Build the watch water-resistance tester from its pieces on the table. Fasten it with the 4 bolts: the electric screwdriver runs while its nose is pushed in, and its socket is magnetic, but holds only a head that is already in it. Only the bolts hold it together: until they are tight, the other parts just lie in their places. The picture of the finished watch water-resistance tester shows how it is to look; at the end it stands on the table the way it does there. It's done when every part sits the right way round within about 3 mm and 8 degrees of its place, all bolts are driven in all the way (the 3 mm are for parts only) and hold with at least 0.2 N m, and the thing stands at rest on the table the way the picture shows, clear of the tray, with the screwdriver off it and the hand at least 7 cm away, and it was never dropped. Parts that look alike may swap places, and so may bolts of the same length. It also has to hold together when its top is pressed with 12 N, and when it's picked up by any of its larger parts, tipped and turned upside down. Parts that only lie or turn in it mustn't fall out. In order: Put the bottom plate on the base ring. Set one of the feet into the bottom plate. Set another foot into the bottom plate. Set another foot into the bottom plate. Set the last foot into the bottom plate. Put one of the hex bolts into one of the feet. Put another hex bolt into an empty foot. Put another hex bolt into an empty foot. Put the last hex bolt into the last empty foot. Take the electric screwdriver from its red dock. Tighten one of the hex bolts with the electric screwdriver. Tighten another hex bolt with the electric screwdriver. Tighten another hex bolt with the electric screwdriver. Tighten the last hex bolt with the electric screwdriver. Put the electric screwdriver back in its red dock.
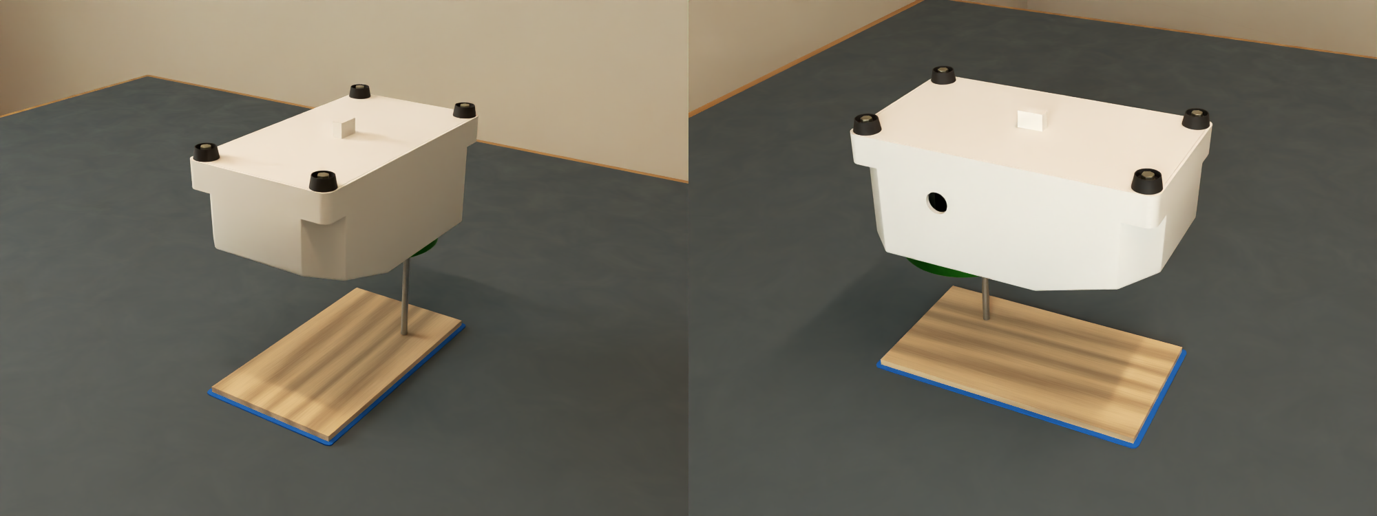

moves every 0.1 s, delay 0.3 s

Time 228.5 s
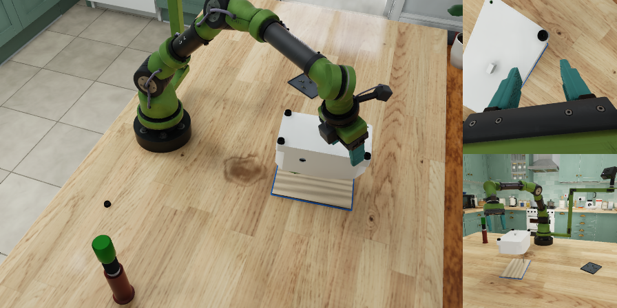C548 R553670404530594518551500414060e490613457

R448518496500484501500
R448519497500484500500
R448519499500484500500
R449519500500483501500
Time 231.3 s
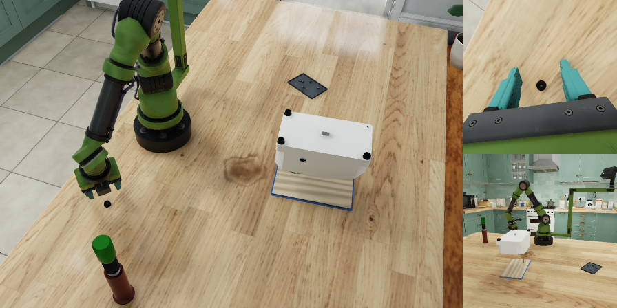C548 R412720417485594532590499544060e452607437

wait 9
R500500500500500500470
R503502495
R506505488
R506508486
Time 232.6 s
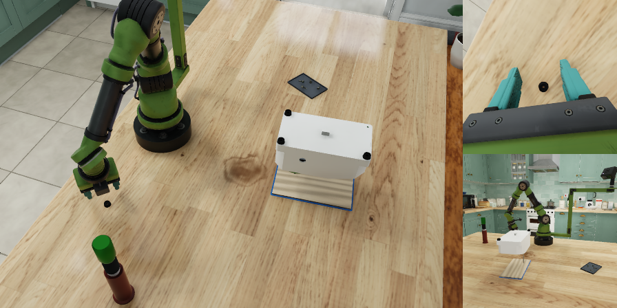C548 R412720417485594532590500543060e452607437

R504511488
R503511493
R502509497
R500505499
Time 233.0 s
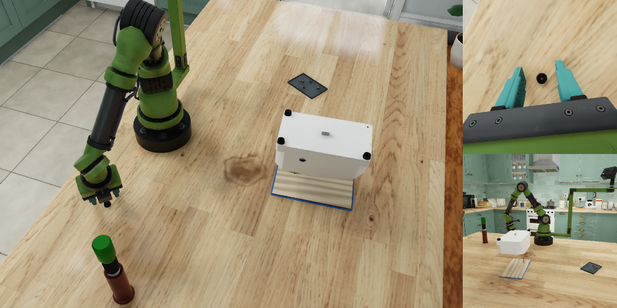C548 R414724412485593532590500544033e453610433

R500502500
R500502500499500499484
hold
R500502500500500500500
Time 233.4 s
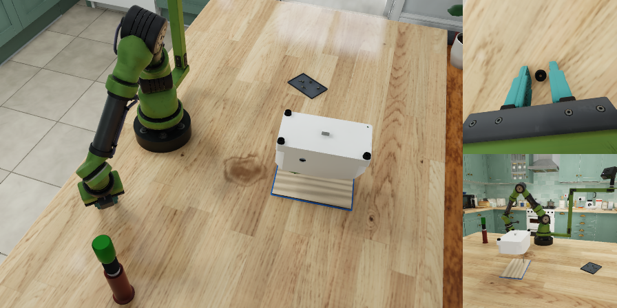C548 R414726411485594532590500543030e454611431

hold
hold
R501502501500500500494
hold
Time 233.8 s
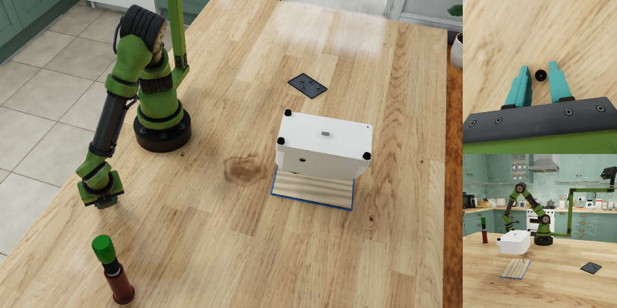C548 R414726411485594532590500543017e453611431

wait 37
R501499501
R501494500
R501488500
R502485499
R512479499500504500500
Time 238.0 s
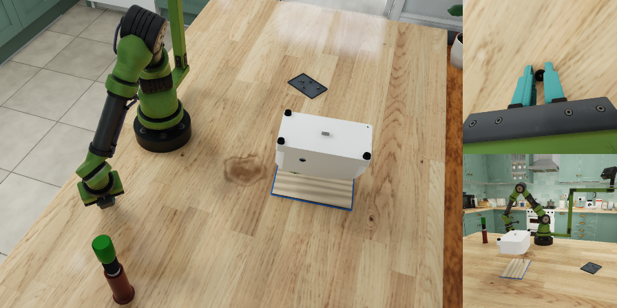C548 R414725411485594532590500543017e453610432

R523471497500508500500
R534469496500512500500
R541471496501515500500
R545474496501516499500
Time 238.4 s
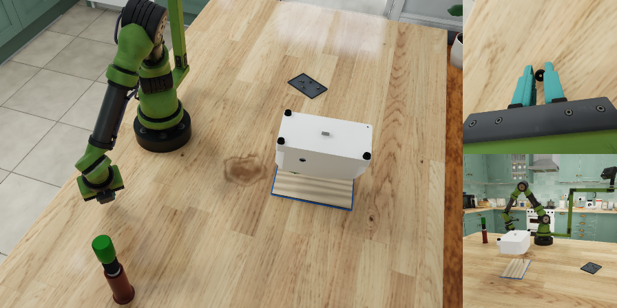C548 R418717411486594532592500540017e455606440

R547477496500516499500
R548478496500517499500
R548478497500518500500
R548478497500518500500
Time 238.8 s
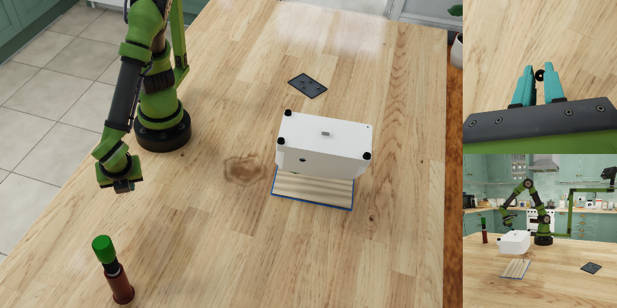C548 R436705409493594534598500519017e457602449

R548479497500518499500
R549479498501519499500
R549479499501519499500
R550479500500519500500
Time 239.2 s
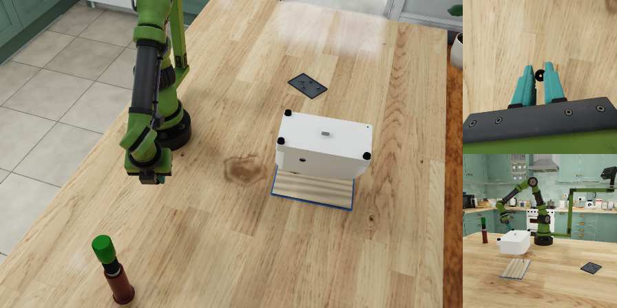C548 R457695408502594534600501493017e458600455

R551480501500520500500
R550481502500520500500
R548481503500520499500
R548481503500520499500
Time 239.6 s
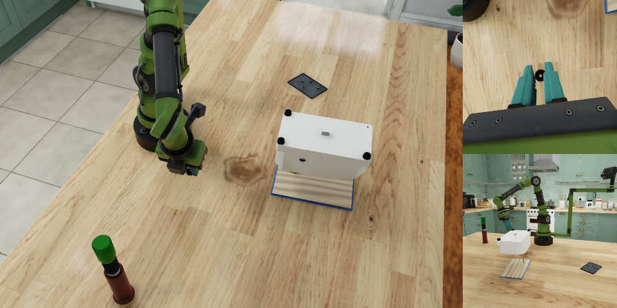C548 R478686408511594533594501465017e459599459

R548482503500520499500
R549482505500520500500
R549481506500520500500
R550483507500519500500
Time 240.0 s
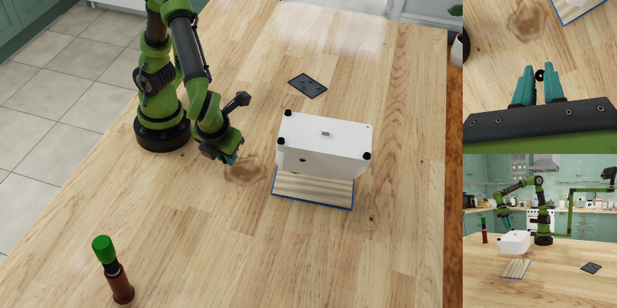C548 R499678410521594528579501439017e461598463

R550485507500519499500
R550486508500519499500
R549486509500518500500e518504507
R549488510500518500500
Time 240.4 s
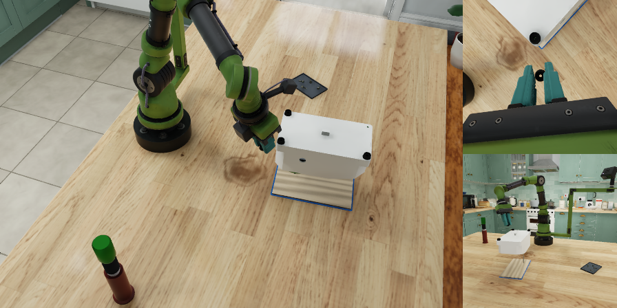C548 R521670413527594521559501419017e464599465

R549490513499517500500
R549495515499517499500
R548499517500516499500
R545504518500515499500
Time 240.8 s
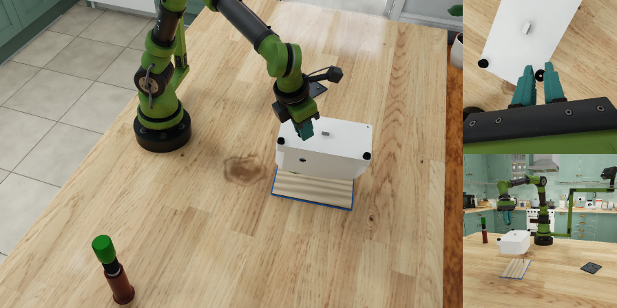C548 R542665418531594512535501406017e473601468

R541507520500514500500
R535509520500512500500
R528510518500509499500
R520509513500505499500
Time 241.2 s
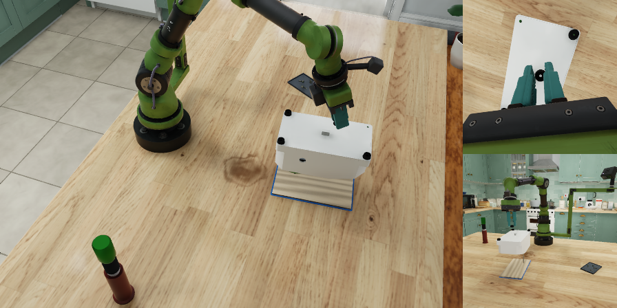C548 R562665426533594504513500401017e483606472

R514507509
R508504505
hold
hold
